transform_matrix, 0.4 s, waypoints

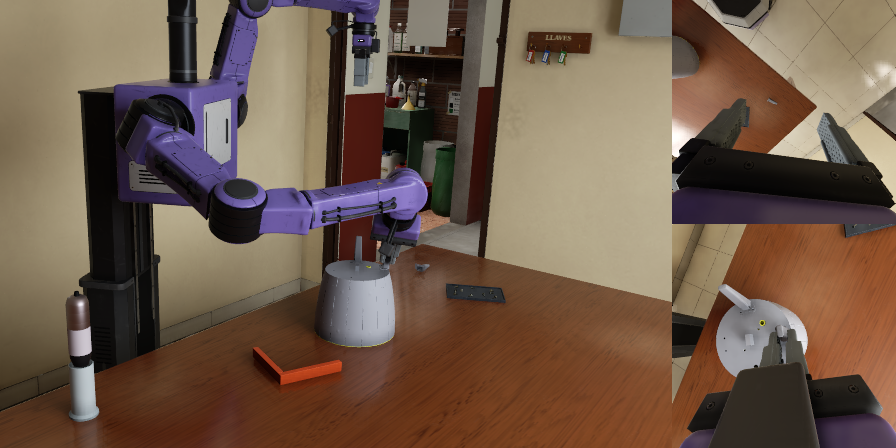R 533 -87 185, -14 58 -81, 99 8 -12, 10. L 405 427 522, 0 0 -100, 0 100 0, 94. Base. Camera 597 -1482 619, -12 96 -26, 99 14 4
right matrix: 0.005 0.990 -0.142 0.533 0.814 0.078 0.576 -0.087 0.581 -0.119 -0.805 0.185; gripper: 0.010
left matrix: -1.000 0.002 -0.001 0.405 0.002 1.000 0.003 0.427 0.001 0.003 -1.000 0.522; gripper: 0.094
base: 0.000 0.000 0.000

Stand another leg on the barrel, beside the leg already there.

right matrix: -0.001 0.989 -0.147 0.533 0.814 0.086 0.575 -0.085 0.581 -0.119 -0.805 0.179; gripper: 0.008
left matrix: -1.000 0.002 -0.001 0.405 0.002 1.000 0.002 0.427 0.001 0.002 -1.000 0.522
